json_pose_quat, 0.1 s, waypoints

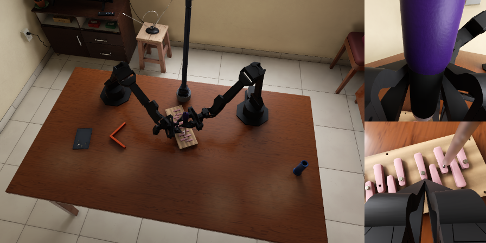R 303 27 29, -16 57 -81, 96 28 1, 0. L 340 40 185, 53 -85 0, -85 -53 -1, 29. Camera 1114 200 1395, -54 -10 -83, -18 98 -1
{"right": {"position": [0.303, 0.027, 0.029], "rotation": [0.244, -0.569, -0.762, -0.190], "gripper": 0.000}, "left": {"position": [0.340, 0.040, 0.185], "rotation": [0.339, 0.618, -0.344, 0.620], "gripper": 0.029}}

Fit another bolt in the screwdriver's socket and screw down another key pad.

{"right": {"rotation": [0.242, -0.568, -0.765, -0.187]}, "left": {"position": [0.340, 0.040, 0.181], "rotation": [0.339, 0.621, -0.345, 0.617], "gripper": 0.020}}
